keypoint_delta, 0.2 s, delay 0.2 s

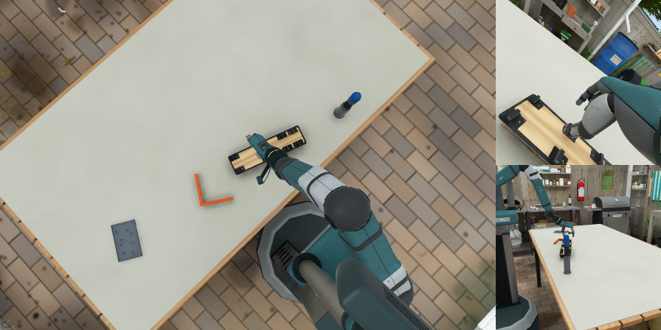R 30 1268 208, -14 99 5, -52 -12 85, 31, tips 15 15 124, 15 78 126, 6 44 74. Base. Camera 1386, 1 99 11, 100 -1 0

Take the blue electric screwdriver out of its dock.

R546473496547502544513488552t500490500i500510500m500500499 B500500500
